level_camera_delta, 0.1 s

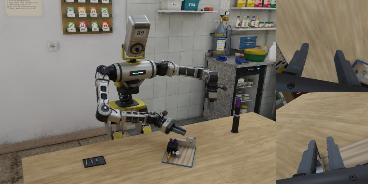R 271 675 1385, 88 24 -41, -44 8 -90, 18. L 463 597 1563, 0 100 2, -8 2 -100, 46. Base. Camera 779, 0 30 95, 100 -1 0

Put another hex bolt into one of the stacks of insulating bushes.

R453505480513503511500 L500500500500500500500 B500500500
